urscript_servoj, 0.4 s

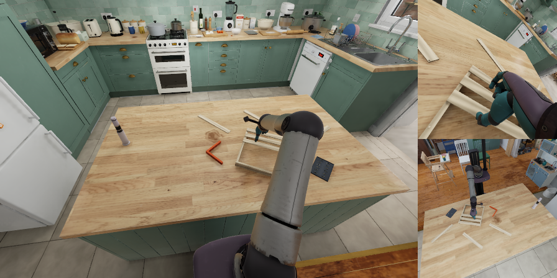R joints 31 60 15 68 -40 19 36, 709 -253 83, 2 4 -100, 88 -48 0, 40, tips 15 6 123, 16 78 109, 6 43 74, -10 40 66, -22 38 59. Torso joints 662. Base. Camera 24 142 790, 70 -9 -71, -13 -99 0
servoj([0.5356, 1.0400, 0.2681, 1.1876, -0.6896, 0.3367, 0.6296])
rq_move(149)
set_thumb([0.015, 0.006, 0.123])
set_index([0.016, 0.078, 0.109])
set_middle([0.006, 0.043, 0.074])
set_ring([-0.010, 0.040, 0.066])
set_little([-0.022, 0.038, 0.059])
set_torso([0.662])
set_base([0.000, 0.000, 0.0000])

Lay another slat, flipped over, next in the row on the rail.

servoj([0.3889, 1.1681, 0.2887, 0.9448, -0.6395, 0.4408, 0.6722])
rq_move(205)
set_thumb([0.016, 0.024, 0.114])
set_index([0.018, 0.066, 0.104])
set_middle([0.007, 0.043, 0.072])
set_ring([-0.010, 0.040, 0.063])
set_little([-0.021, 0.039, 0.057])
